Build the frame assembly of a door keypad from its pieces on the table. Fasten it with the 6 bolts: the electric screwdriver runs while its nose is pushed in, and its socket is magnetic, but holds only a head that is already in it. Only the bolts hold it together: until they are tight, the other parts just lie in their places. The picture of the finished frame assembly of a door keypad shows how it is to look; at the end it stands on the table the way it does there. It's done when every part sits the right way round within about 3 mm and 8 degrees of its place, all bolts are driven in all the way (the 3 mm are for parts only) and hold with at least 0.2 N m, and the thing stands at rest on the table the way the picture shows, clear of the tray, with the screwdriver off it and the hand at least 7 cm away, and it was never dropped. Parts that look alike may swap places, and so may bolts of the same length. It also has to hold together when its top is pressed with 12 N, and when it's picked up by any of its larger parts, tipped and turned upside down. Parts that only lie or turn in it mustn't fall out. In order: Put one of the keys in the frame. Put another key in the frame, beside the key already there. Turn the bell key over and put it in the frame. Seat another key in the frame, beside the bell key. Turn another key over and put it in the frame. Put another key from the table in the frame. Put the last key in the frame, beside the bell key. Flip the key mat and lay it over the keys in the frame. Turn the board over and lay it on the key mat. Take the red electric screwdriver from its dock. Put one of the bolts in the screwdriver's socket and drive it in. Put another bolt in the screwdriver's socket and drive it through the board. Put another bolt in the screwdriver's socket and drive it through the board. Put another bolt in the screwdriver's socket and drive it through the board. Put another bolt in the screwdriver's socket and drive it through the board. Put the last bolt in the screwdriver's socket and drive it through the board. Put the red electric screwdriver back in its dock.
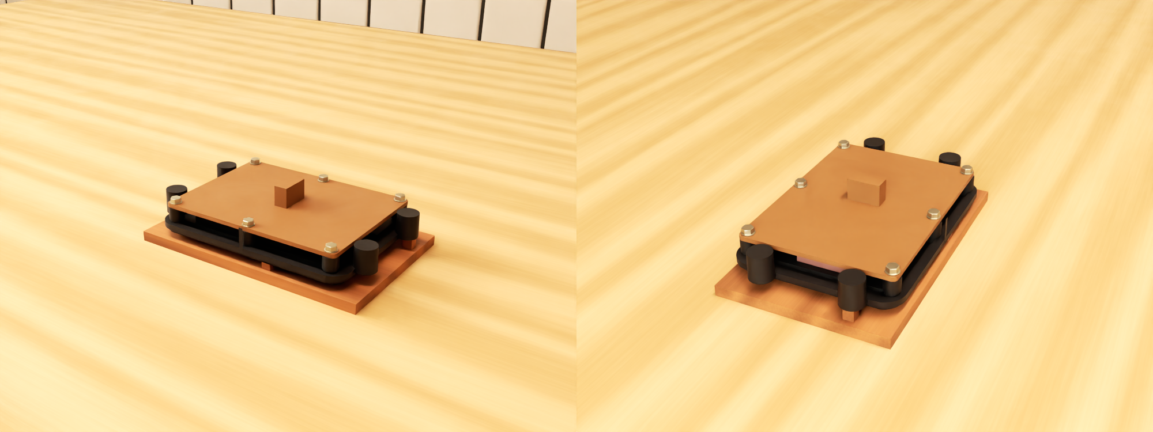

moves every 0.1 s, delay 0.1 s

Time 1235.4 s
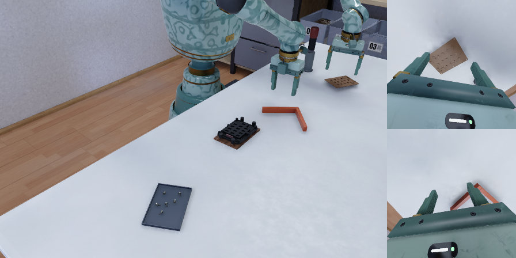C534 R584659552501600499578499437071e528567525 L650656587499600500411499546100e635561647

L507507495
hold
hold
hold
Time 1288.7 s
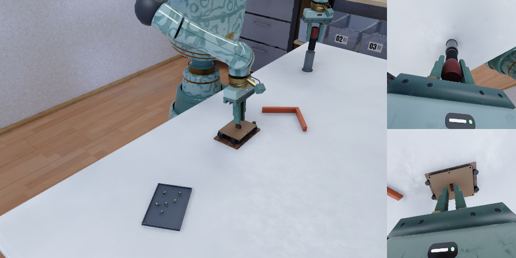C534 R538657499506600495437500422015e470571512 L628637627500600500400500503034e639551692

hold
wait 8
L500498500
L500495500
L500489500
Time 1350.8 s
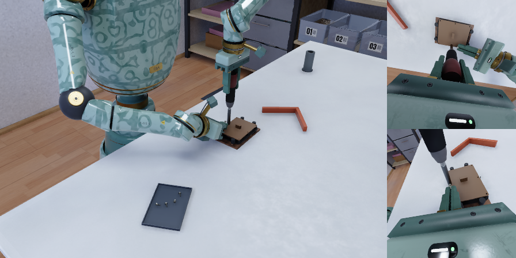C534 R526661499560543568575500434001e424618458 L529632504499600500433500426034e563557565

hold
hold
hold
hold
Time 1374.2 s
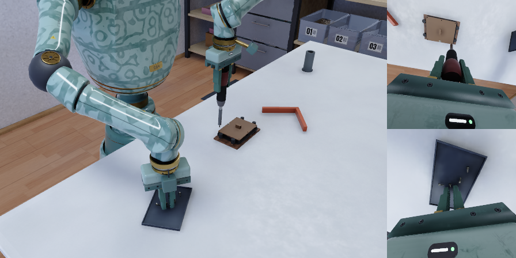C534 R484668415500600500596500529009e421585436 L521626495499600501433499426034e557557556

R499503500
R500503500
R500502500
R500501501
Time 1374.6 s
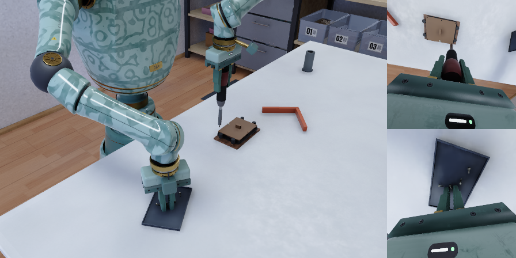C534 R484669415500600500596500530009e421586437 L521626495499600501433499426034e557557556

R500502501
R500499501
hold
hold
hold
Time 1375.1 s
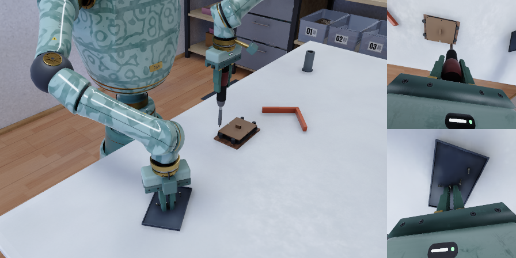C534 R484669415500600500596500530009e421586437 L521626495499600501433499426034e557557556

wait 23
R500500500500500500503
R500500500500500500503
R500499501500500500494
hold
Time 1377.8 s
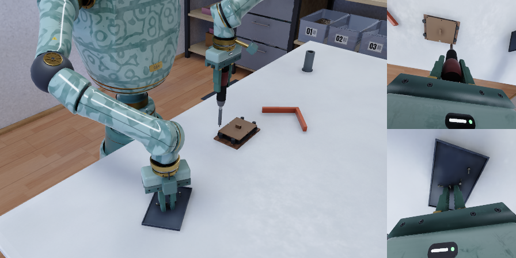C534 R484669415500600500596500530012e421586437 L521626495499600501433499426034e557557556

R499499500500500500495
hold
hold
R500496500
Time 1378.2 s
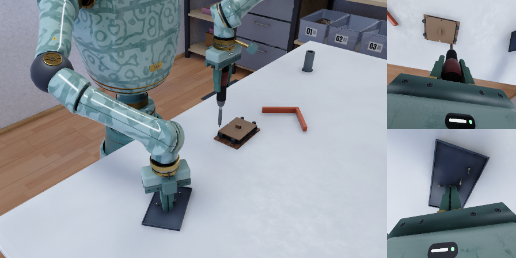C534 R484669415500600501596500530002e421586437 L521626495499600501433499426034e557557556

R500491500
R501484502
R502478504501501499500
R505476510504504497500
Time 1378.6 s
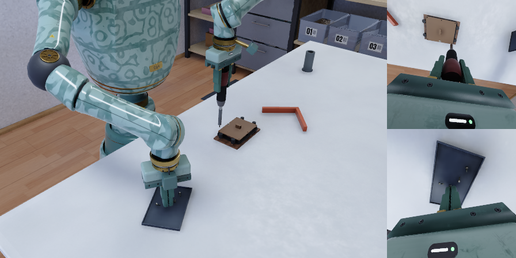C534 R484665415500600500596500530001e420584436 L521626495499600501433499426034e557557556

R510477519507508495500
R516484530511512493500
R521490537515516490500
R524495542518518489500
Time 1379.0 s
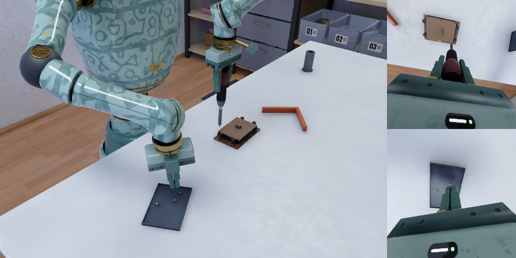C534 R490657424510599512598489515001e417582435 L521626495499600501433499426034e557557556

R526496545520519490500
R526497547521519491500
R525497547522518491500
R525497545523517492500
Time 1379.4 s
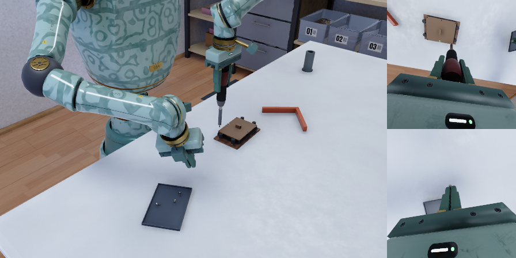C534 R500655443529590534595476483001e416589437 L521626495499600501433499426034e557557556

R526497544524516493500
R526497545525516495500
R527497547526515496500
R527498546526513496500
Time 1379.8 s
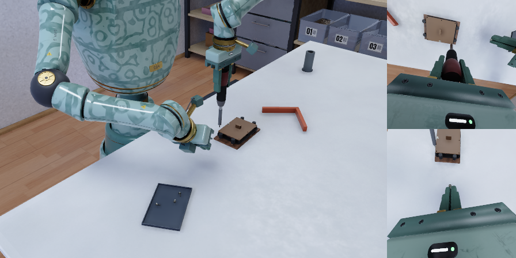C534 R511654462546571554586480452001e416599443 L521626495499600501433499426034e557557556

R526500543525512497500
R524502540521509498500
R523505536516507498500
R521509531510504499500
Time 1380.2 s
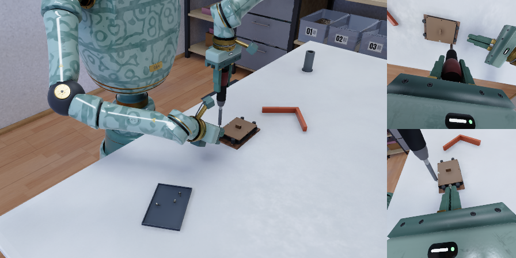C534 R522654480557549566577496436001e421610451 L521626495499600501433500426034e557557556

R517512525505502500500
R513512518502501500500
R508510512
R504507507
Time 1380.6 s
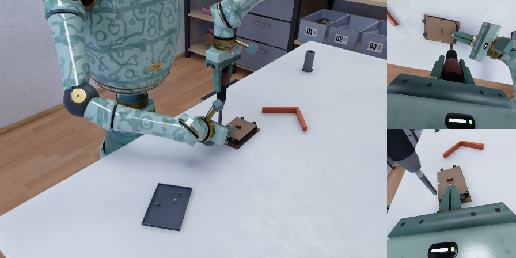C534 R529659489559543568575501434001e427616459 L521626495499600501433499426034e557557556

R501505503
hold
hold
hold
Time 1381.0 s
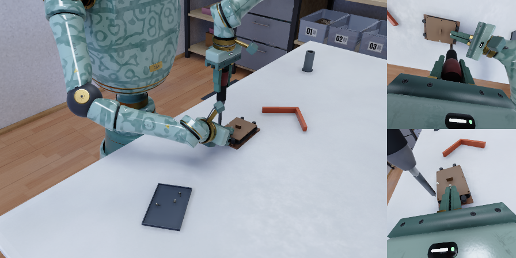C534 R530661490559544568575500434001e429617460 L521626495499600501433499426034e557557556

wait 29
R500500500
R500501500
R500502501
R499502501
R499502500
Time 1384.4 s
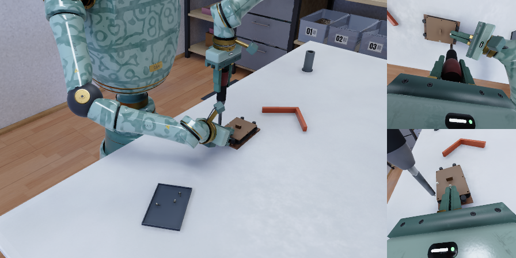C534 R530661490559543568575500434001e429617461 L521626495499600501433499426034e557557556

hold
R500502500
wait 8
R500501500 L500500500
L500501501
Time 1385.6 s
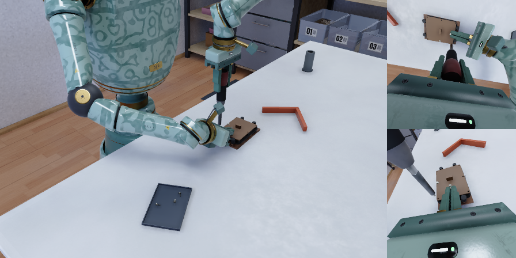C534 R530661490559543568575501434001e429617461 L521626495499600501433499426034e557557556

L500502501
L500503500
L500504499
L499504500
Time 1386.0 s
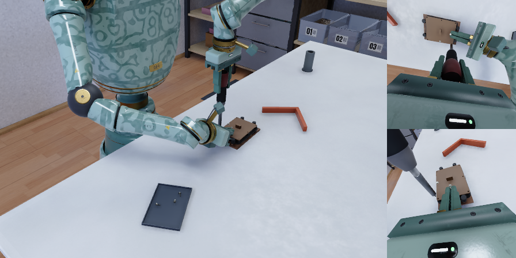C534 R530661490559543568575501434001e429617461 L521627495499600500433499426034e557558556

L499503501
L499503501
L500502500
L500502500
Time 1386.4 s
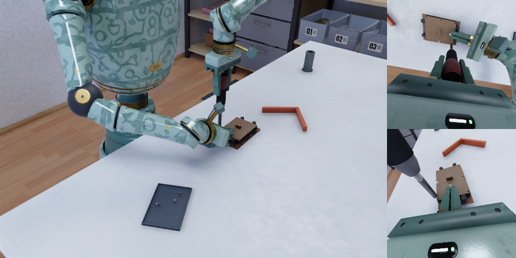C534 R530661490559543568575501434001e429617461 L521629495499600500433499426034e557559556

L500499500
hold
hold
hold
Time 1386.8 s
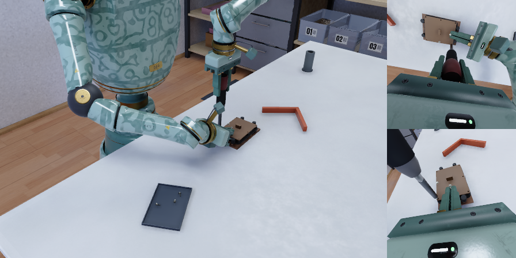C534 R530661490559543568575500434001e429617461 L521629495499600501433500426034e557559556

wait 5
L500500500
hold
hold
L500500501
hold
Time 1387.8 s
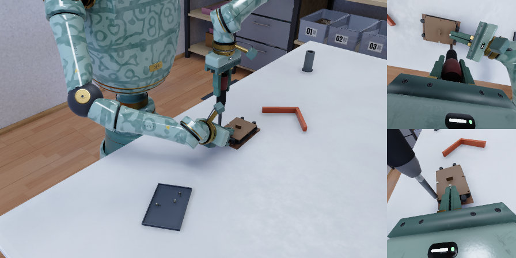C534 R530661490559543568575500434001e429617461 L521629494499600501433499426034e557559556

L499500501
hold
L499500500
L499500499500500500500
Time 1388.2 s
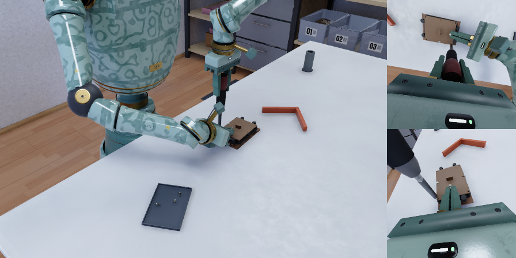C534 R530661490559543568575500434001e429617461 L521629495499600500433499426034e557559556

hold
L500499499
L501499499
L501499500
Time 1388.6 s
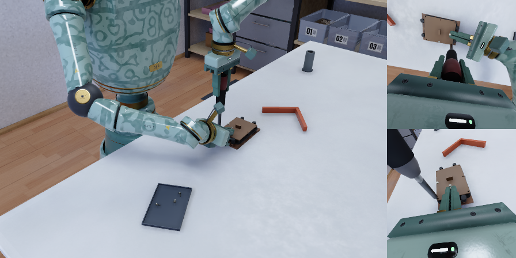C534 R530661490559543568575500434001e429617461 L521629494499600501433500426034e557559555

hold
L500500501
hold
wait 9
L500499500
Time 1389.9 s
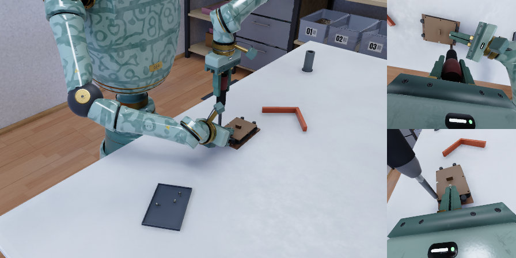C534 R530661490559543568575500434001e429617461 L521629494499600500433499426034e557559556

hold
L499500500
hold
L499499501
L499500502
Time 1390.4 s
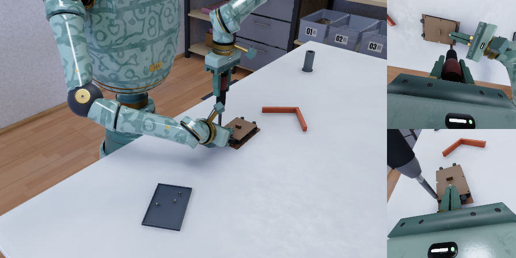C534 R530661490559543568575500434001e429617461 L521629494499600500433500426034e557559556

L500500502
L501499501
hold
L501500499
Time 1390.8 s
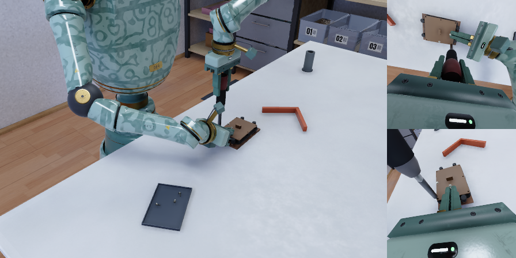C534 R530661490559543568575500434001e429617461 L521629495499600500433499426034e557559556

hold
L500499499
hold
L499500500
hold
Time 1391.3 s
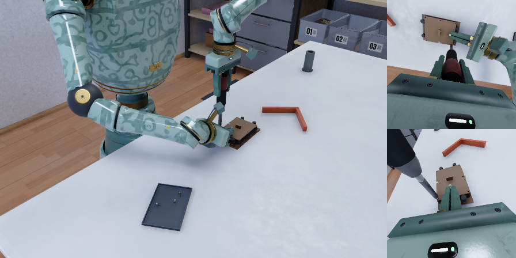C534 R530661490559543568575500434001e429617461 L521629494499600500433500426034e557559556

hold
hold
hold
hold
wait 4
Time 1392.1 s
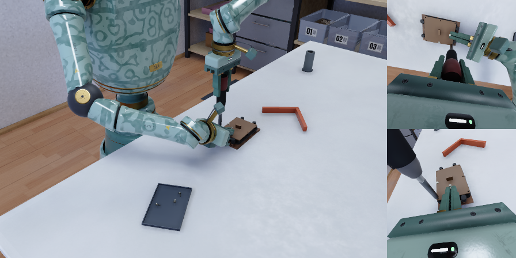C534 R530661490559543568575501434001e429617461 L521630494499600500433500426034e557559556

L500500500
hold
L500500501500499500500
hold
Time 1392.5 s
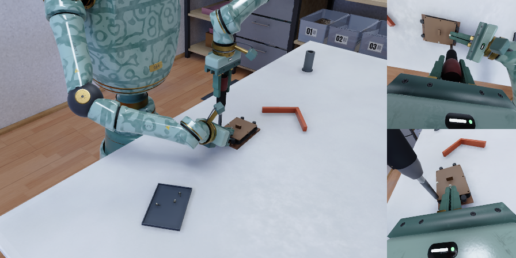C534 R530661490559543568575501434001e429617461 L521630494499600500433500426034e557559556

L500500502
L499500501
hold
L499500500
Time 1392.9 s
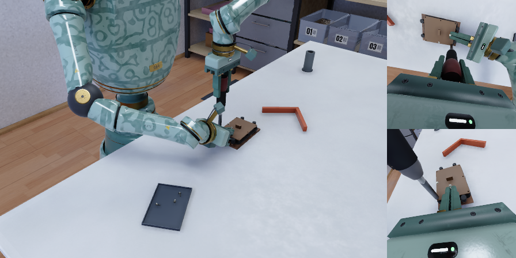C534 R530661490559543568575501434001e429617461 L521630494499600500434499425034e557560556

L499500500
L499500500
L500500500
hold
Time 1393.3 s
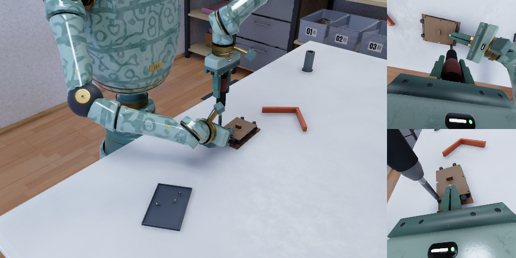C534 R530661490559543568575500434001e429617461 L521631494500600500434500425034e557560555

hold
hold
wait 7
Le500496499
hold
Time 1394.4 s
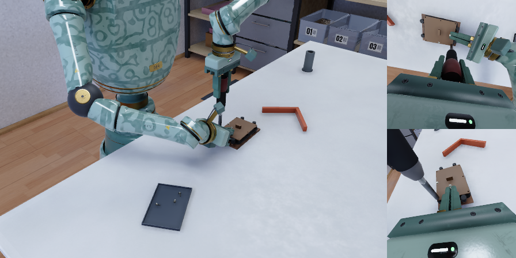C534 R530661490559543568575500434001e429617461 L521631494499600500434500425034e557560555

L499501501
L499502501
L500503501
L500504501
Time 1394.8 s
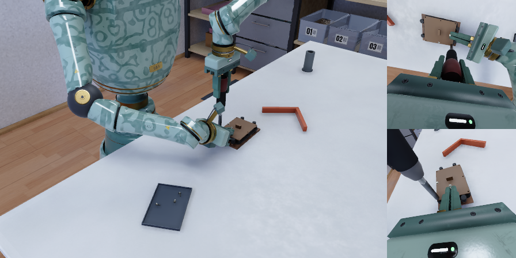C534 R530661490560543568575500434001e429617461 L521631494500600500434500425034e557559555

L500504500
L499504500
hold
hold
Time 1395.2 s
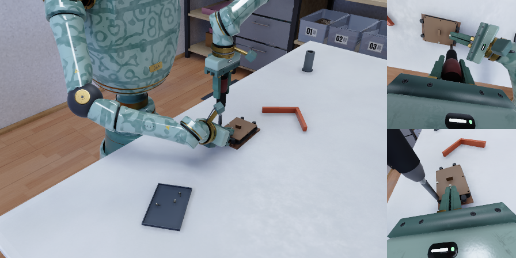C534 R530661490560543568575500434001e429617461 L521631494500600500434500425034e557559555

L500504501
hold
hold
hold
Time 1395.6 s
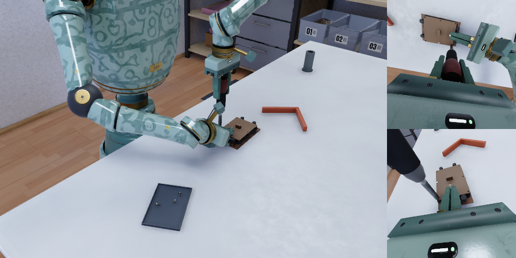C534 R530661490560543568575500434001e429617461 L521632494500600500434500425034e557559555

hold
hold
hold
L500504501
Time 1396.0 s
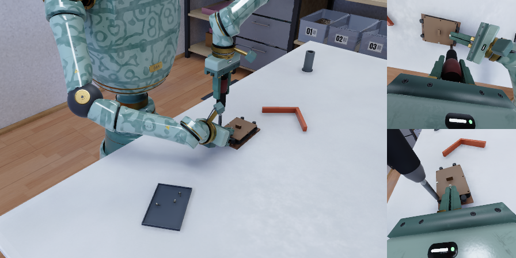C534 R530661490560543568575500434001e429617461 L521632494500600500434500425034e557559555

hold
hold
hold
hold
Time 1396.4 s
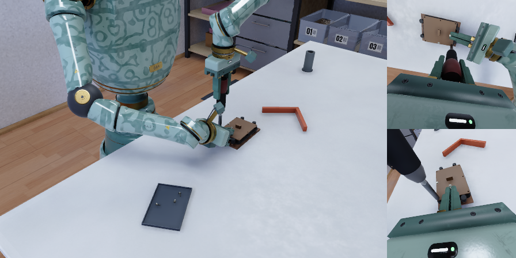C534 R530661490560543568575500434001e429617461 L521632494499600500434499425034e557560555

L499504500
hold
hold
L500503501
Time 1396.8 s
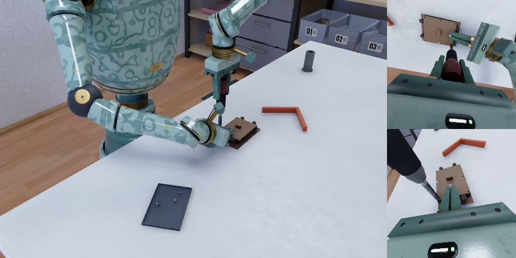C534 R530661490560543568575500434001e429617461 L521632494500600500434500425034e557560555

hold
hold
L500504500
hold
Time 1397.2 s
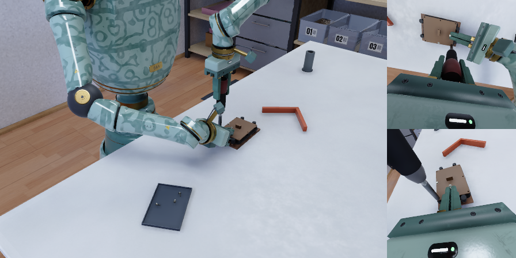C534 R530661490560543568575500434001e429617461 L521632494500600500434500425034e557560555

hold
hold
hold
hold
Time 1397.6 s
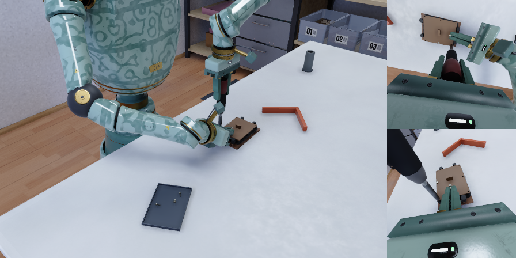C534 R530661490560543568575500434001e429617461 L521632494499600500434500425034e557560555

hold
hold
hold
hold
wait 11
